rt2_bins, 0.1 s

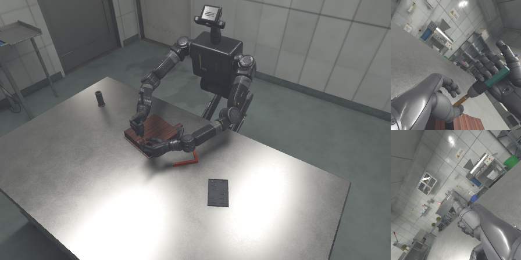R 754 46 228, 31 95 1, 95 -31 2, 0, tips 65 95 79, 22 44 69, 5 41 68, -12 41 68, -29 44 69. L 732 3 101, -1 -99 -14, -100 1 0, 24, tips 15 -27 124, 24 -67 126, 7 -66 125, -10 -41 66, -21 -39 60. Base. Camera 1378 736 1059, -61 -40 -68, -56 83 1

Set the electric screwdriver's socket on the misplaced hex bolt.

0 128 128 128 128 128 128 255 128 128 128 128 128 128 128 128 128 128 128 128 128 128 128 128 126 128 128 128 128 192 128 128 128 128 128 128 128 128 128 128 128 128 128 128 128 128 128 128
